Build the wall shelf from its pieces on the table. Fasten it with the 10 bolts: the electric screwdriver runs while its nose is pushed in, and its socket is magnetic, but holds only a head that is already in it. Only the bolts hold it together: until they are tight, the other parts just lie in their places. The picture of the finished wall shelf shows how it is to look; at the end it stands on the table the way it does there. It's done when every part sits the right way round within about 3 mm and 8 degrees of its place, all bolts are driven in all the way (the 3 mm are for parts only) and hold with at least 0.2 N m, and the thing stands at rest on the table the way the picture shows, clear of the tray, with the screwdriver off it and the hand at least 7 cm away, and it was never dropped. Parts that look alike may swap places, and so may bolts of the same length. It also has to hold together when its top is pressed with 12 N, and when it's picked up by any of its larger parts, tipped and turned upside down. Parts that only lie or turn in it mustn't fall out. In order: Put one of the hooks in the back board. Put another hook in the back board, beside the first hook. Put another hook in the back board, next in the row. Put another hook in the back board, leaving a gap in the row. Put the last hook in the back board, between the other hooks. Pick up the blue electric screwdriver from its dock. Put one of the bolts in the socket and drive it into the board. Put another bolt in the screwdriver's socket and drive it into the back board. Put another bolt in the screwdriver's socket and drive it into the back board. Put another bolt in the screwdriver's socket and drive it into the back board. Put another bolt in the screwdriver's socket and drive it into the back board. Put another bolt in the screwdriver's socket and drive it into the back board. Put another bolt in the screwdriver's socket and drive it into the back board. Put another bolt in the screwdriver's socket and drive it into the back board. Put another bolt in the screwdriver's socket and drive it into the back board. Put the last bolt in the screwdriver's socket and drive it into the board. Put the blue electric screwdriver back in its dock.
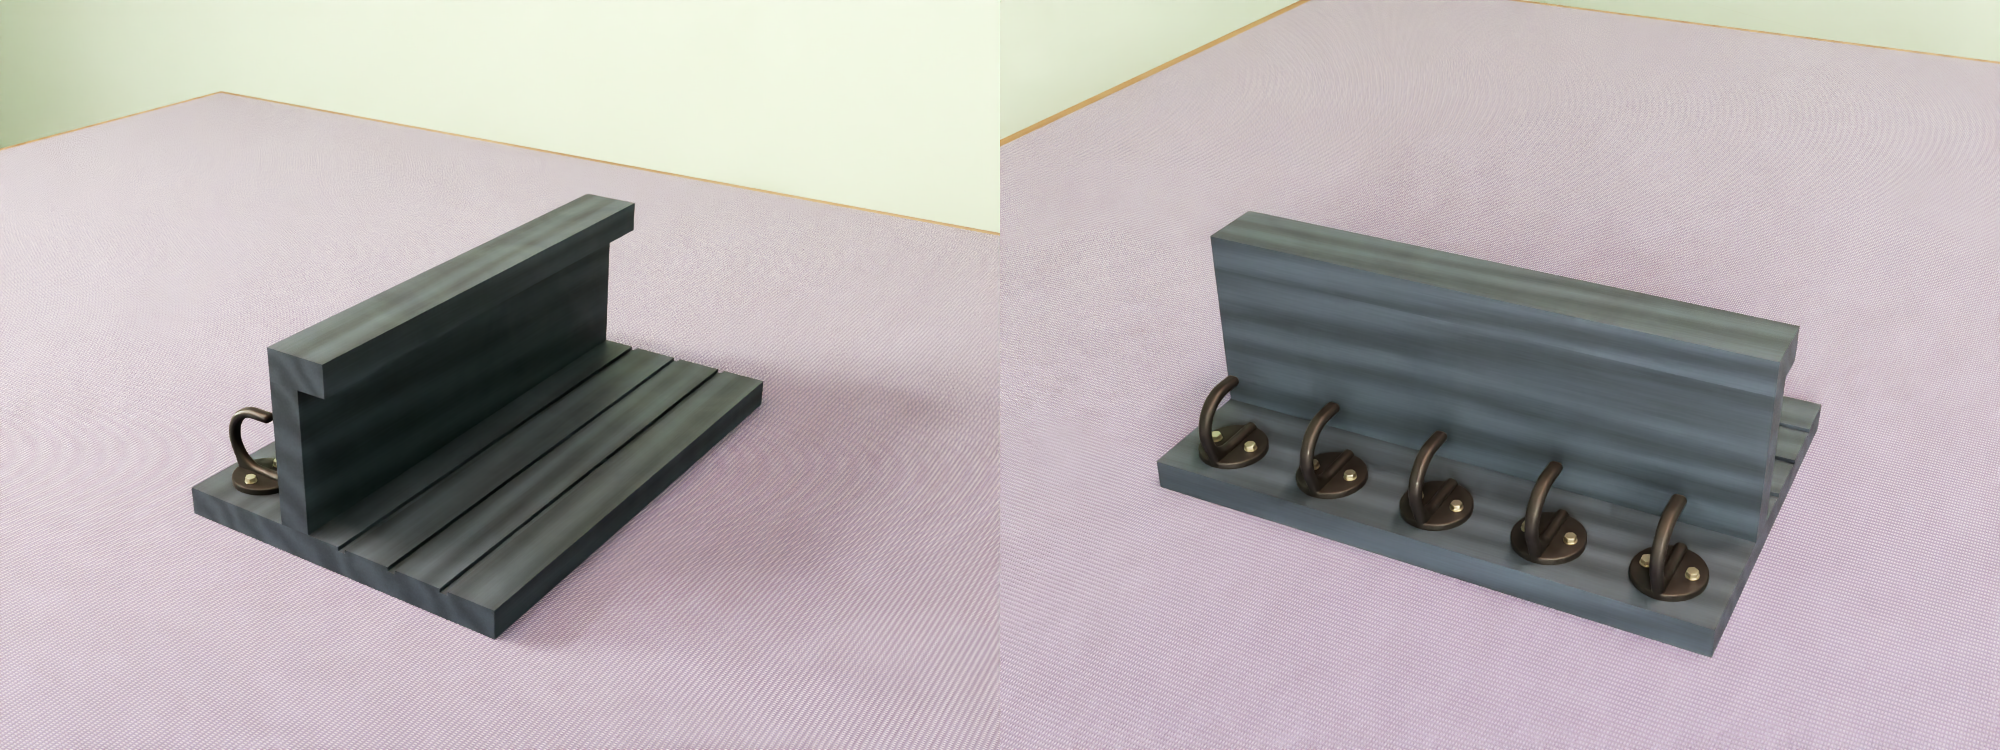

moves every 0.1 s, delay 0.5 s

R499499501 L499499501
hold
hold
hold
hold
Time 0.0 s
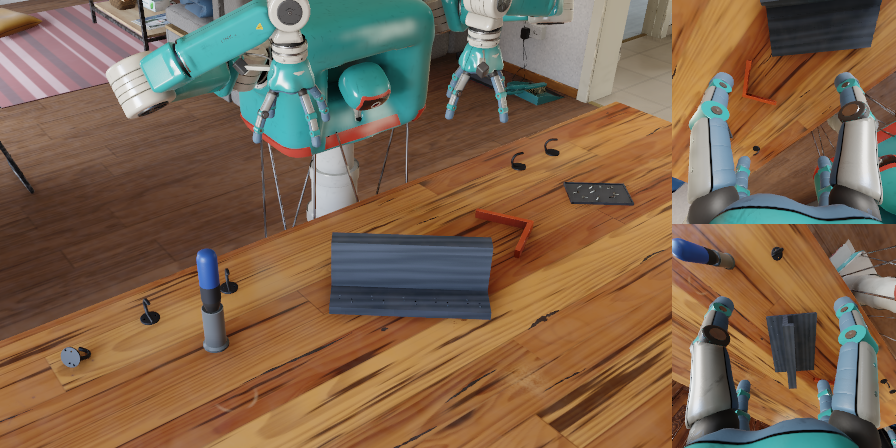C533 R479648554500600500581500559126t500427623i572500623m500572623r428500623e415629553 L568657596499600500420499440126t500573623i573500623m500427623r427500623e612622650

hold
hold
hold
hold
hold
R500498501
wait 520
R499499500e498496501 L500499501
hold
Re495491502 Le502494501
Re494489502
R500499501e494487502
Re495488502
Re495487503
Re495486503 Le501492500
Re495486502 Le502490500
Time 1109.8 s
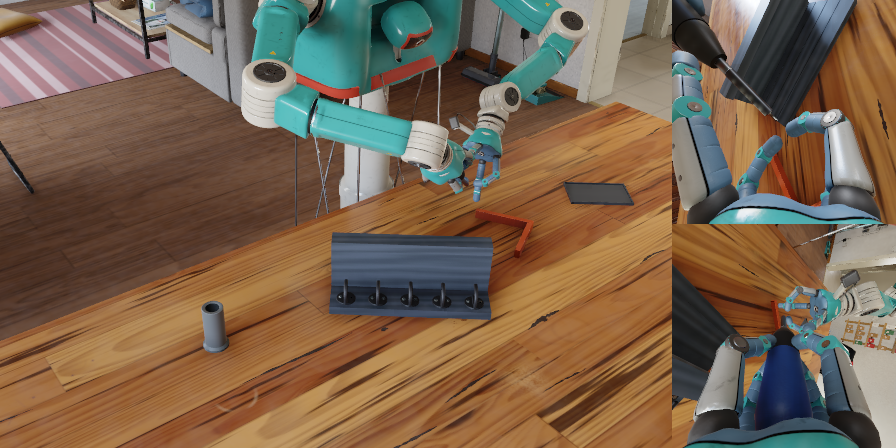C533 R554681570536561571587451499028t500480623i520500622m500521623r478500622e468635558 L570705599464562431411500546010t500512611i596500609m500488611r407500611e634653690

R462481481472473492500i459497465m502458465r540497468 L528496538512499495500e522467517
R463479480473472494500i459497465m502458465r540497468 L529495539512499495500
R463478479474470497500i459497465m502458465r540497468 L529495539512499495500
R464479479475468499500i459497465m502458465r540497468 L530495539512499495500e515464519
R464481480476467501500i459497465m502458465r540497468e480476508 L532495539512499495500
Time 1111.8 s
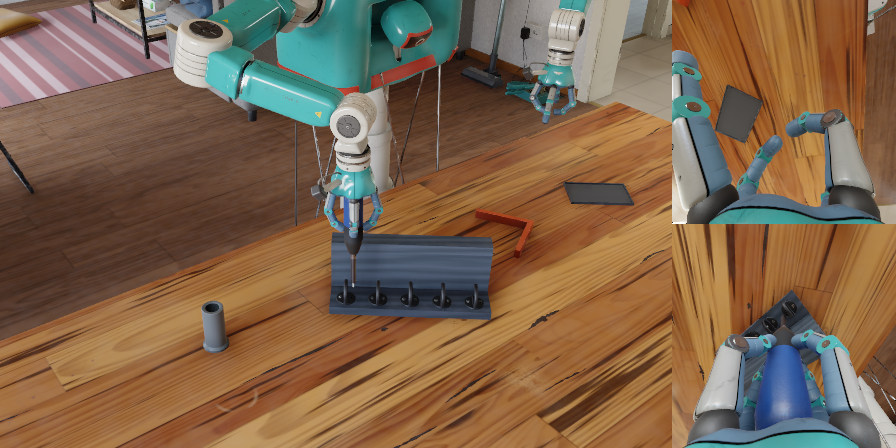C533 R505692538500600500498500600028t500480623i520500622m500521623r479500622e441619563 L630697674495600493407498538010t500512611i596500608m500488611r407500611e654603733

Ri459497464m502458465r540497468
Ri459497464m502458465r540497468
Ri459497464m502458465r540497468
Ri458497464m502458465r540497468
Ri458497464m502458465r540497468
Ri459497464m502458465r540497468
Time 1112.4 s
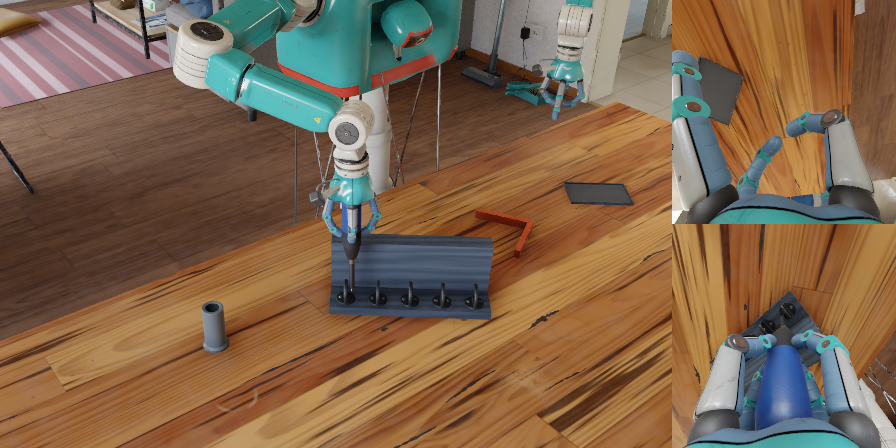C533 R505694539500600500498500600028t500480623i520500622m500521623r479500622e441619563 L637696682499600501407499537010t500512611i596500608m500488611r407500611e653600739

Ri459497464m502458465r540497468
Ri458497464m502458465r540497468
Ri458497464m502458465r540497468
Ri458497464m502458465r540497468
Ri458497464m502458465r540497468
Ri458497464m502458465r540497468
Ri458497464m502458465r540497468
Ri458497464m502458465r540497468
Ri458497464m502458465r540497468
Ri458497464m502458465r540497468
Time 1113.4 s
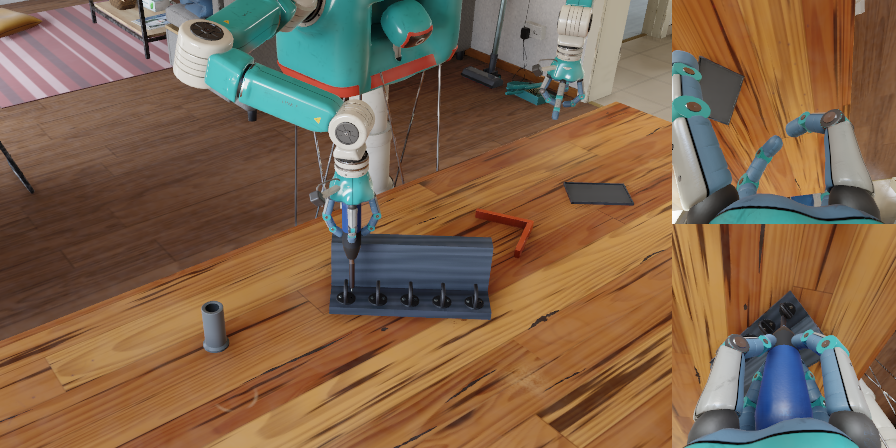C533 R505694539500600500498500600028t500480623i520500623m500521623r479500622e441619563 L637696682499600501407499537010t500512611i596500608m500488611r407500611e653600739

Ri458497464m502458465r540497468
Ri458497464m502458465r540497468
Ri458497464m502458465r540497468
Ri458497464m502458465r540497468
Ri458497464m502458465r540497468
Ri458497464m502458465r540497468
Ri458497464m502458465r540497468
Ri458497464m502458465r540497468
Ri458497464m502458465r540497468
Ri458497464m502458465r540497468
Ri458497464m502458465r540497468
Ri458497464m502458465r540497468
Ri458497464m502458465r540497468
Ri458497464m502458465r540497468
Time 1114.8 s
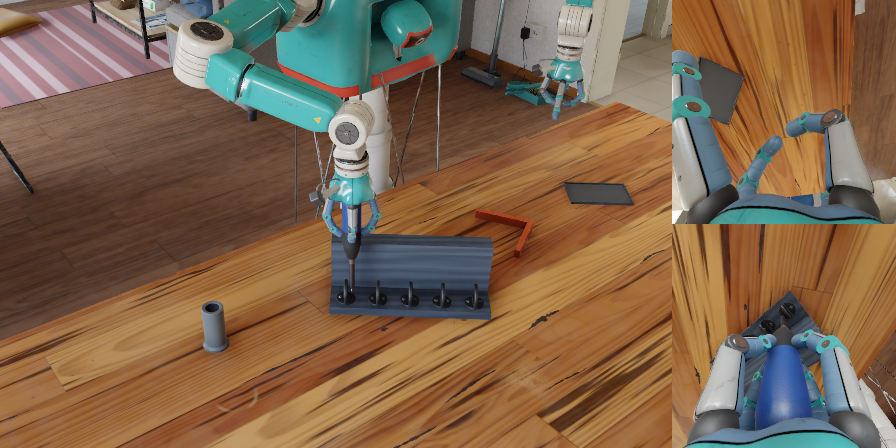C533 R505694539500600500498500600028t500480623i520500623m500521623r479500622e441619563 L637696682499600501407499537010t500512611i596500608m500488611r407500611e653600739

Ri458497464m502458465r540497468
Ri458497464m502458465r540497468
R499498500i458497464m502458465r540497468
R499499499i458497464m502458465r540497468
R499501500i458497464m502458465r540497468
R500501501i458497464m502458465r540497468
R500500501i458497464m502458464r540497468
R500500500i458497464m502458464r540497468
Ri458497464m502458465r540497468
Ri458497464m502458465r540497468
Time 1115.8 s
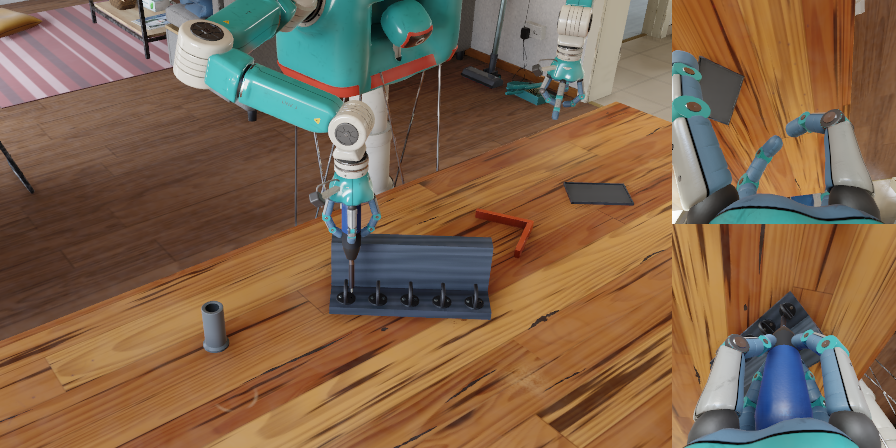C533 R505694538500600500498500600028t500480623i520500623m500521623r479500622e441619563 L637696682499600501407499537010t500512611i596500608m500488611r407500611e653600739

Ri458497464m502458464r540497468
Ri458497464m502458464r540497468
Ri458497464m502458464r540497468
Ri458497464m502458465r540497468
Ri458497464m502458465r540497468
